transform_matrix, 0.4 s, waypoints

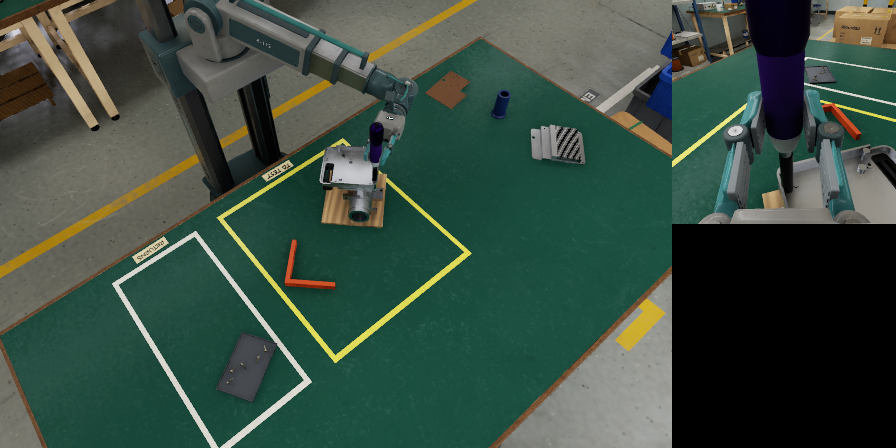R 668 64 226, 50 -87 -1, -87 -50 1, 28. Base. Camera 1283 -489 1185, -45 31 -84, 62 78 -5
matrix: 0.012 -0.865 0.501 0.668 -0.004 -0.501 -0.865 0.064 1.000 0.008 -0.009 0.226; gripper: 0.028
base: 0.000 0.000 0.000

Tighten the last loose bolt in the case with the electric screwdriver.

matrix: 0.009 -0.865 0.502 0.669 -0.010 -0.502 -0.865 0.065 1.000 0.002 -0.013 0.222; gripper: 0.000
